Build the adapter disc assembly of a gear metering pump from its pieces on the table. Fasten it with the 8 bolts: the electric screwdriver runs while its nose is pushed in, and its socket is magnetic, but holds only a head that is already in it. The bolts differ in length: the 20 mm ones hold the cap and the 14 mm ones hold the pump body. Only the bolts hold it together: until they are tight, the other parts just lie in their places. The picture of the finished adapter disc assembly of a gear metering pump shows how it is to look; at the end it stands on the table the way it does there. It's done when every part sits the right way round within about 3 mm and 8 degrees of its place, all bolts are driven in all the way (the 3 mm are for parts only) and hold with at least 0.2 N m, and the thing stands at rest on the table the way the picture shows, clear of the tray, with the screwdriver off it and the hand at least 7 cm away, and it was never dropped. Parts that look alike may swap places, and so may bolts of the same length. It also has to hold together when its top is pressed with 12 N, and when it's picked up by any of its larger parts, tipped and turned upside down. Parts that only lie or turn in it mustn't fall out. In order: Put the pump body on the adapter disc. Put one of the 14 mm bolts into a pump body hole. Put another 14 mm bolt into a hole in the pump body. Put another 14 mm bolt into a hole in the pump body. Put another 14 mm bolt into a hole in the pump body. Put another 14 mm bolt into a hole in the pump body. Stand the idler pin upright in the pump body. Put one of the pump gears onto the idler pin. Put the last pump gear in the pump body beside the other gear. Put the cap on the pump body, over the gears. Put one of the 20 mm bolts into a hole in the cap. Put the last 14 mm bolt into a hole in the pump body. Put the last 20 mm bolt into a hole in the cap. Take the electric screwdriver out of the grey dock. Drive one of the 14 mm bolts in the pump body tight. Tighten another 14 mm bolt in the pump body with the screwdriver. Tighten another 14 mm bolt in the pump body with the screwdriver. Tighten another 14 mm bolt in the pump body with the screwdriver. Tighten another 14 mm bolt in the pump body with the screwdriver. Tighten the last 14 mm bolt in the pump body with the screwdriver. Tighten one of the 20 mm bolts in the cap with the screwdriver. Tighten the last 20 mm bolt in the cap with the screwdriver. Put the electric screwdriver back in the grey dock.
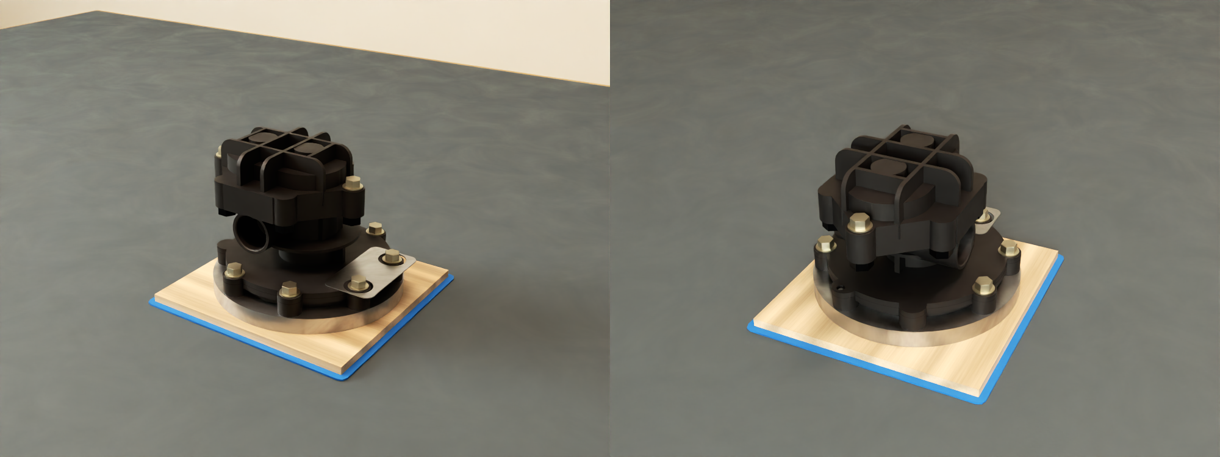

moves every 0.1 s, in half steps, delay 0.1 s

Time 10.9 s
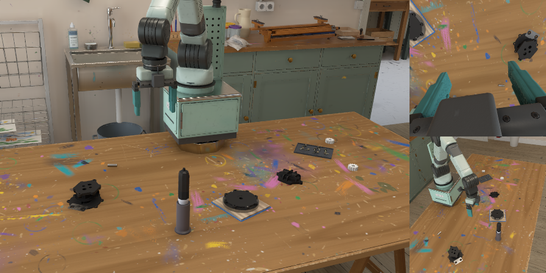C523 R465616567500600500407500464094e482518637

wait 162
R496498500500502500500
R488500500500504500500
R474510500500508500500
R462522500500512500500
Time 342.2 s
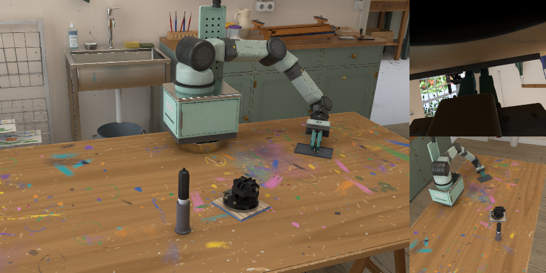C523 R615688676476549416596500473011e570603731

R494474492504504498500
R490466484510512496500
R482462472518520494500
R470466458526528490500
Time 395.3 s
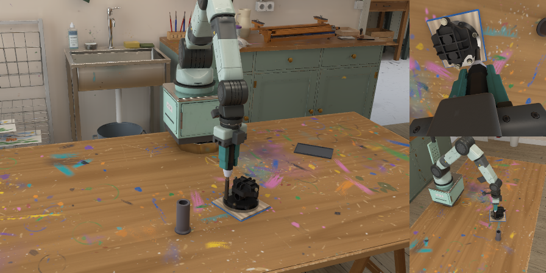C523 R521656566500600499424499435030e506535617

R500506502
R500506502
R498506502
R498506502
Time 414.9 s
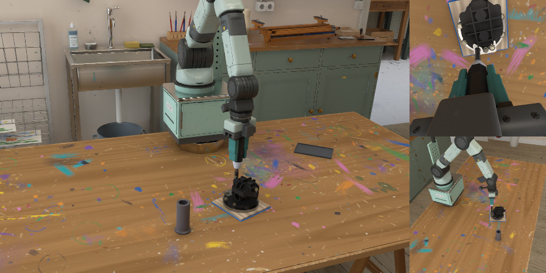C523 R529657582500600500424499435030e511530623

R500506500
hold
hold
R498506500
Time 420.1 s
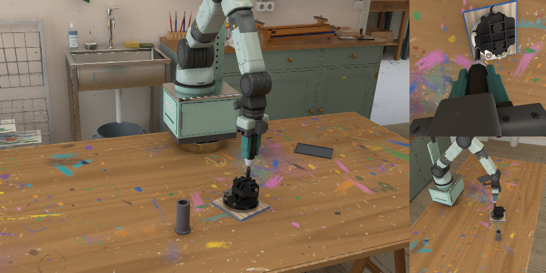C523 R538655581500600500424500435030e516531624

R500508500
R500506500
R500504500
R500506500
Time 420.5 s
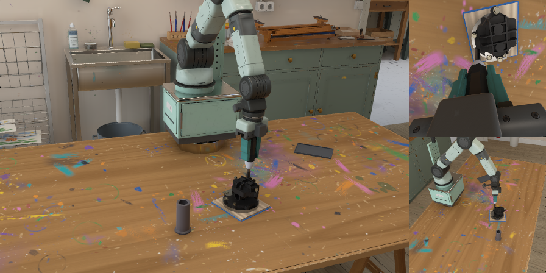C523 R538656581500600499424500435030e516532624

hold
R498506502
hold
hold
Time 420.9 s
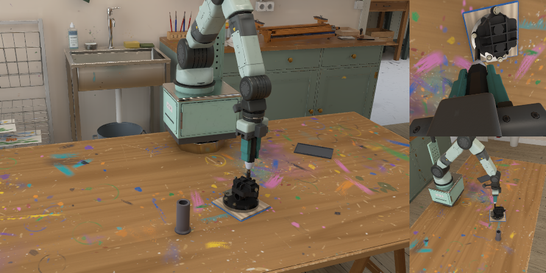C523 R538657581500600499424500435030e516532624

R500506500
hold
R498508502
hold
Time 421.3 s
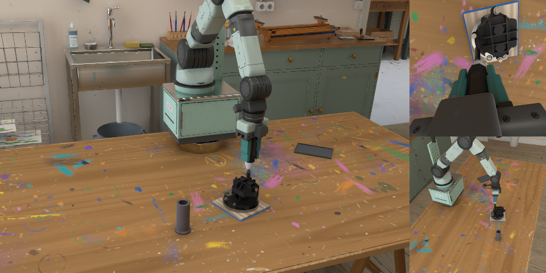C523 R538657581500600499424500435030e516532623

hold
R500506500
hold
hold
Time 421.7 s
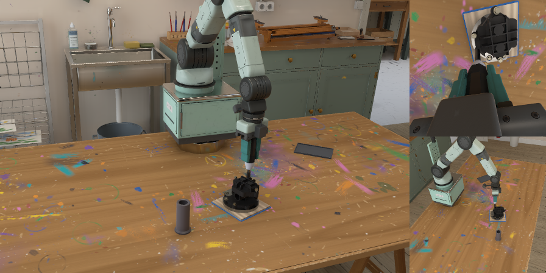C523 R538657581500600500424500435030e516532623

hold
R500508500
hold
hold
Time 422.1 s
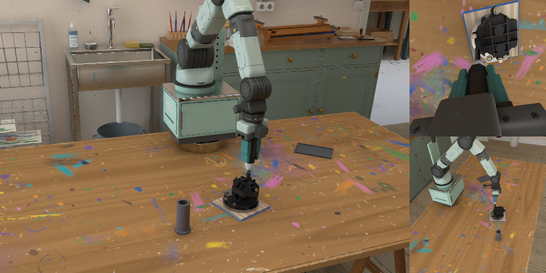C523 R538658581500600500424500435030e516532623

hold
hold
R500506500
hold
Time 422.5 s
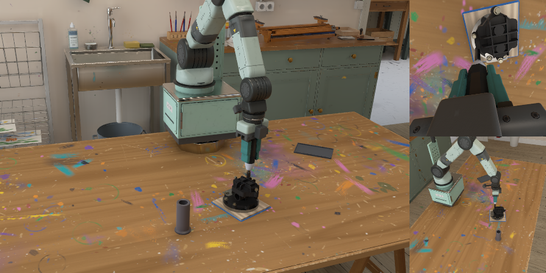C523 R538658581500600500424500435030e516533623

R500506500
hold
R500506500
hold
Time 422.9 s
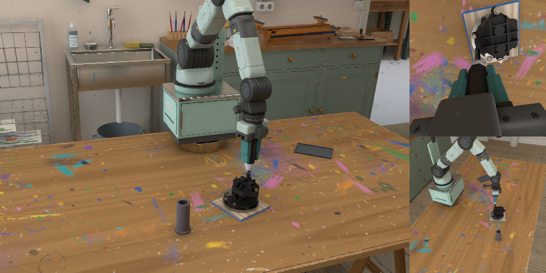C523 R538658581500600500424500435030e517533623

R500506500
hold
R500506500
hold
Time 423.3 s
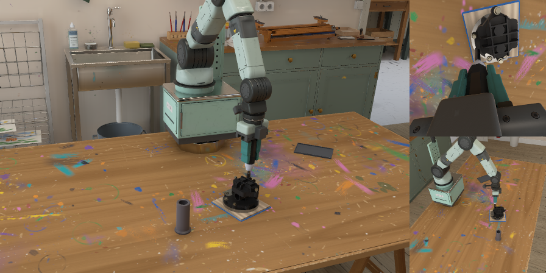C523 R538658581500600500424500434031e517533623

R500506500
hold
R500508500
hold
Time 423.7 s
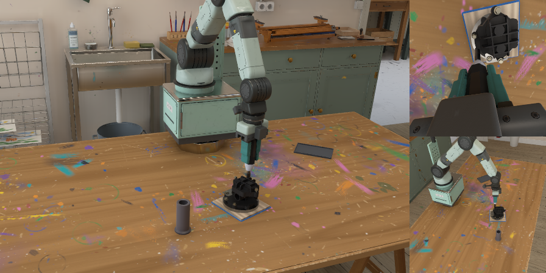C523 R538659581500600500424500435031e517533622

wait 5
R500504500
R500500500
R500494500
R500484500
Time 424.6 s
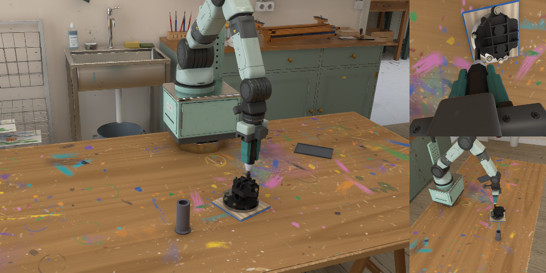C523 R538658581500600500424500435031e516532623

R504474498
R512466490
R520474482
R526482472
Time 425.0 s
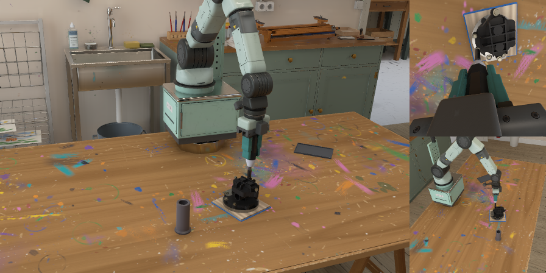C523 R541652579500600500424499435031e516531625

R526492472
R518496478
R508498486
R504498492
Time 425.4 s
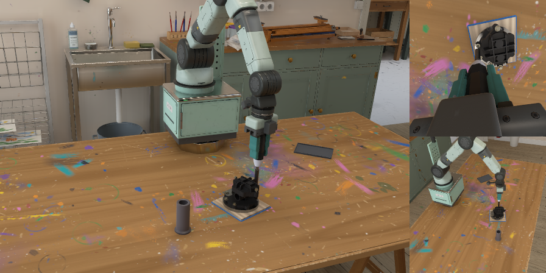C523 R545651575500600500424500435031e518533623

hold
hold
hold
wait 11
R498504500
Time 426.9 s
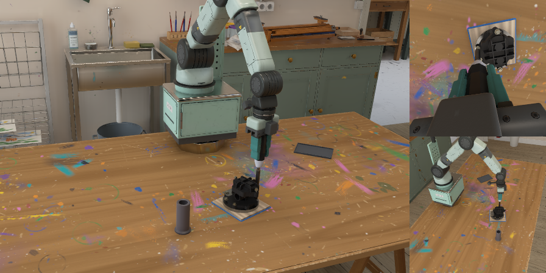C523 R545651574500600500424500435031e518533623

R496512500
R496518500
R498518500
R500514500
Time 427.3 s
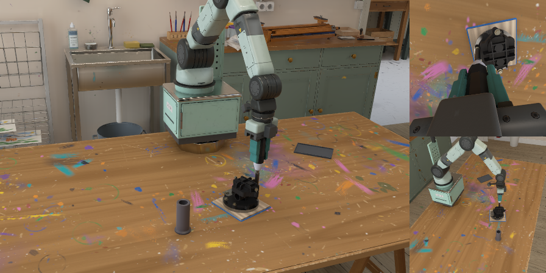C523 R544655574500600500424500435031e519535621

R500510498
R500510500
hold
hold
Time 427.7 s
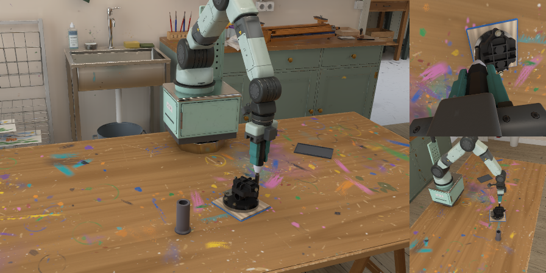C523 R545656574500600500424500435031e519536621

hold
hold
R498506500
R498506502
